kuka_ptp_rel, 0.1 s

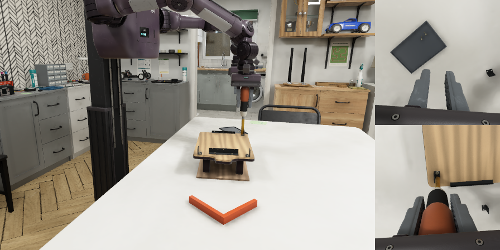R joints 98 -7 -125 58 -63 25 51, 560 22 209, 0 -2 -100, -96 -30 0, 34. L joints 97 57 -108 102 -77 1 -46, 466 291 227, 0 0 -100, -1 -100 0, 20. Torso joints 824. Base. Camera 778 -1045 395, -39 89 -25, 92 40 1

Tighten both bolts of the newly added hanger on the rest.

R: PTP_REL {A1 0.27, A2 0.13, A3 0.19, A4 0.30, A5 -0.17, A6 0.00, A7 0.07}
R: GRIP(0.4)
L: PTP_REL {A1 0.02, A2 0.07, A3 0.01, A4 0.14, A5 -0.02, A6 -0.04, A7 0.07}
